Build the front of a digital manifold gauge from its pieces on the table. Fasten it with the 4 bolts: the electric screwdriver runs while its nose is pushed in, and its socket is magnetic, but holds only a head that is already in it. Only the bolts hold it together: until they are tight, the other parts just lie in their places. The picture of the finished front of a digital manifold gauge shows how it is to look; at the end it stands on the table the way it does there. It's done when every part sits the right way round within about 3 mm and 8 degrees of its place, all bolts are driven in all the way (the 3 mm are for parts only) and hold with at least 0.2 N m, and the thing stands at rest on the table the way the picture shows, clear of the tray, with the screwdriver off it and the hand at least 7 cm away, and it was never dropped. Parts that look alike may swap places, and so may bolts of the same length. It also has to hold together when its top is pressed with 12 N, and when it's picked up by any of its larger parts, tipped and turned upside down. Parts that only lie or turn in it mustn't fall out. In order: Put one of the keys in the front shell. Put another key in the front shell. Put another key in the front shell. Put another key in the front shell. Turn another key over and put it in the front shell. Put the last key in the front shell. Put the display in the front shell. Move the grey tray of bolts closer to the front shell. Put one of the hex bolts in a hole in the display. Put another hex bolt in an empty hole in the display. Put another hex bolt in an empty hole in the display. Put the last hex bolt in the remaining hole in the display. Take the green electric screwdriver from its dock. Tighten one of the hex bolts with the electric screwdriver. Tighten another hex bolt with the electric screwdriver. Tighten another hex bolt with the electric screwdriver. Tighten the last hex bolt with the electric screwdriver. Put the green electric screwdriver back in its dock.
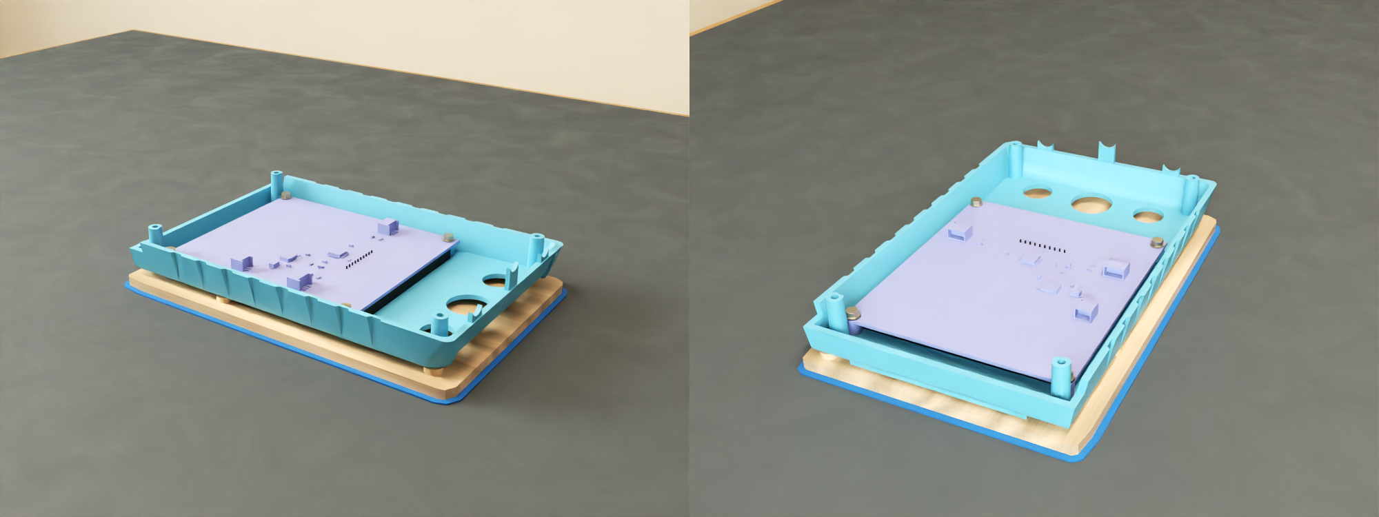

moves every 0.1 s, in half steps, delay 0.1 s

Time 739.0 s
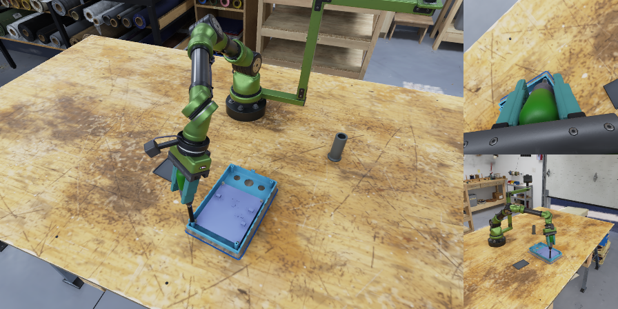C545 R467639347474594478437501578037e480579437

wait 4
R501506501501500499500
R503502503503500497500
R503498503
R503496500
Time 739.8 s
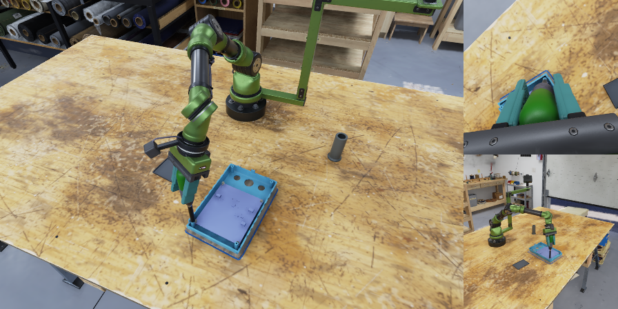C545 R467638347474594479437501578037e480579437

R501492499
R501490499
hold
hold
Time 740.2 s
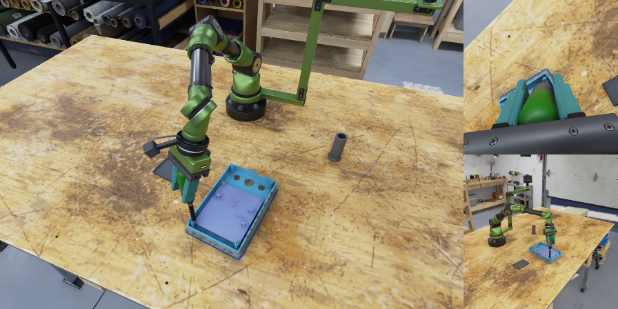C545 R467638347475594479437500578037e481579437

hold
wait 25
R501496501
R501490501
R501492501
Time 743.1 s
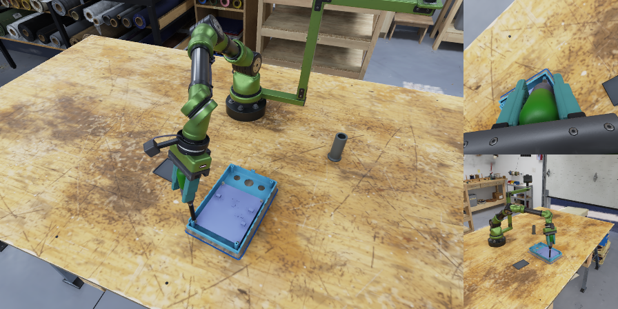C545 R467637347475594479437500578037e481579437

R501502501
R500508500
R499510499
R499510499
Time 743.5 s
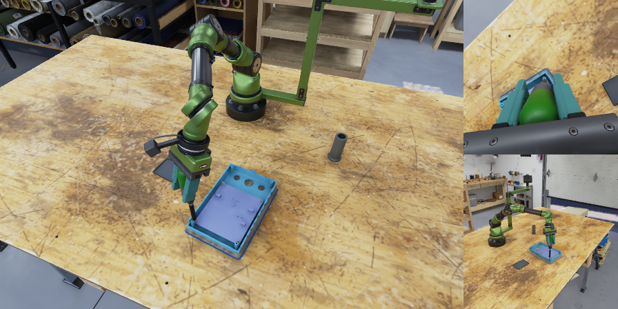C545 R467638347475594479437500578037e481579437

R500510500
R500510500
R500514500
R500514500
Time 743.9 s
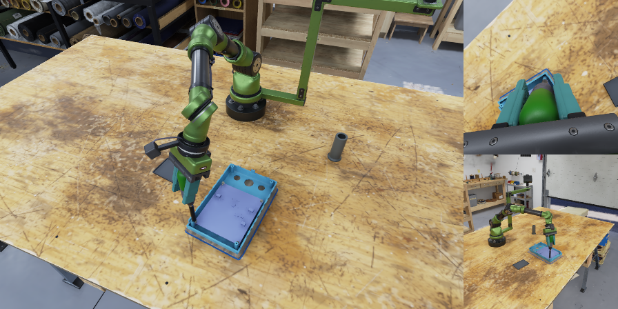C545 R467639347475594479437500578037e481579437

R497516500
R499518501503500500500
R501518504
R504518504
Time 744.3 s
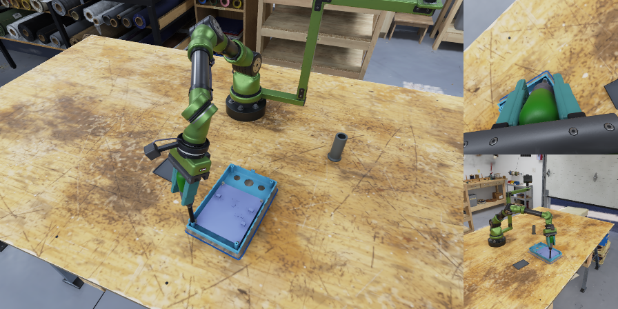C545 R467639346473594478437500578037e481579436

R503520503
hold
hold
R503522503
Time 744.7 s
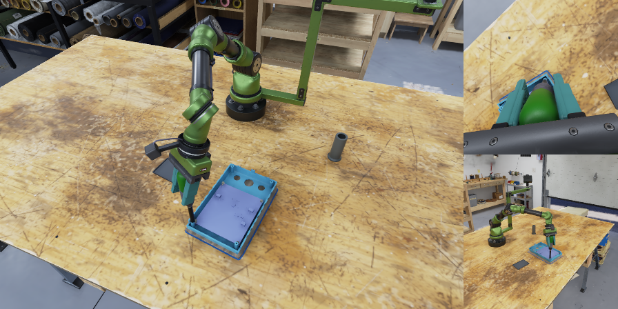C545 R467639346473594478437500578037e481579436

hold
hold
R504524504
hold
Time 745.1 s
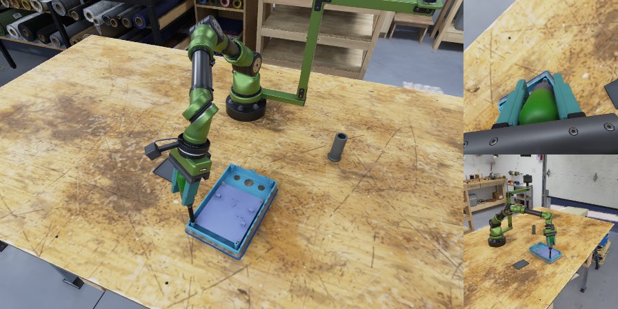C545 R467639346473594478437500578037e481579436

hold
R501526504
hold
hold
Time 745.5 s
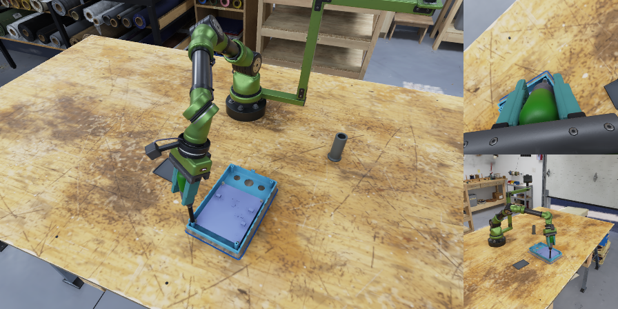C545 R467639346473594478437500578037e481579437

hold
R503528503
hold
hold
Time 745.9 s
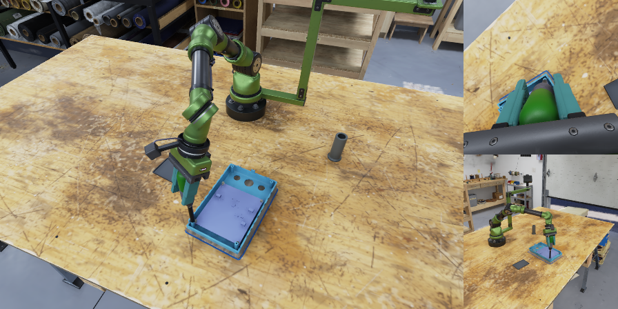C545 R467639346474594478437500578037e481579437

R504530504
hold
R504532504
hold
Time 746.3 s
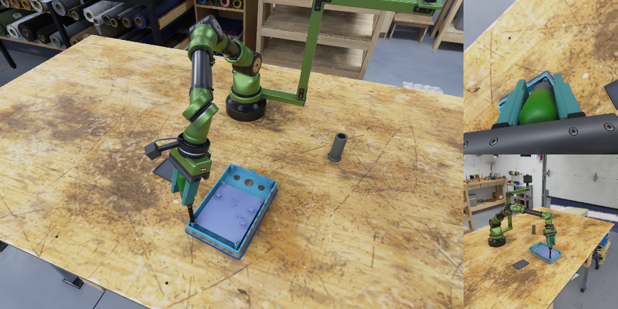C545 R467639346473594478437500578037e481579437

R500498500500500500500
R501498501501500499500
hold
hold
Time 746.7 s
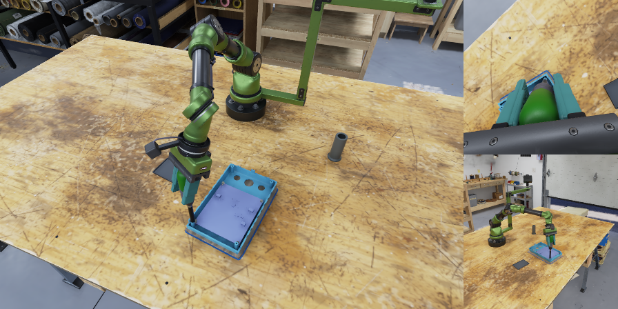C545 R467639346473594478437500578037e481579437

hold
hold
R501506501
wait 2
R503504503503500497500
R501500504
R499498501
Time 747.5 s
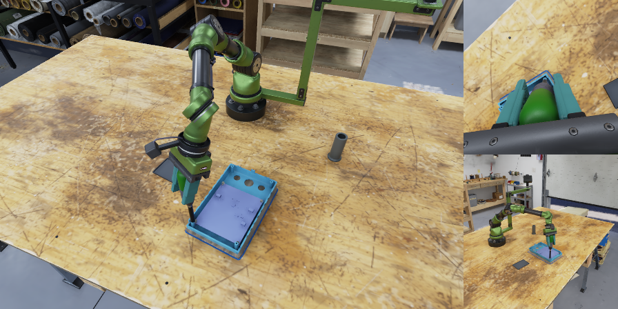C545 R467639347474594479437500578037e481579436

R499496501
R500492500
hold
hold
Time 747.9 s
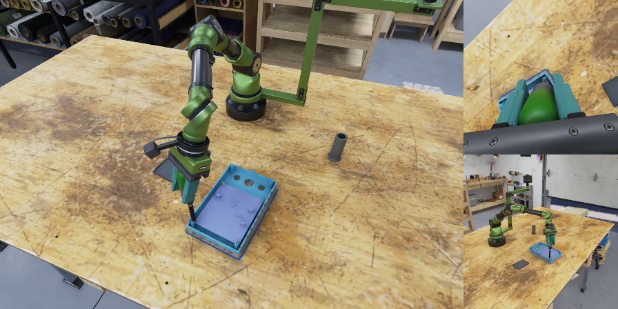C545 R467638347474594479437500578037e481579436

hold
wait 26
R501494501
R503488503
hold
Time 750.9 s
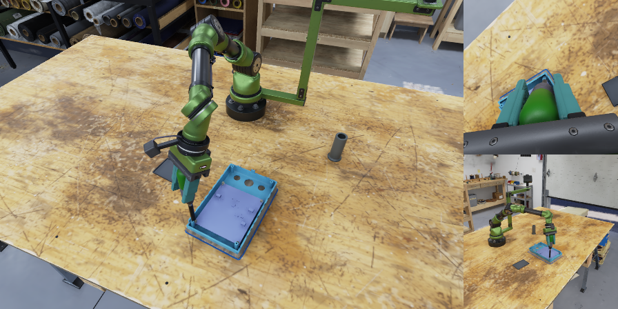C545 R467637347474594479437500578037e482579437

R500500500
R500506500
R500510500
R499508499
